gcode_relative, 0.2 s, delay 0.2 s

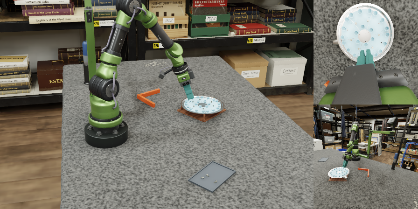R 387 156 841, 35 -5 -94, -15 -99 0, 6. Camera -90 -1337 1534, 19 88 -43, 98 -21 1

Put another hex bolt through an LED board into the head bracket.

G91 G1 X0.0 Y0.0 Z0.0 A0.0 B0.0 C0.0 S5.4
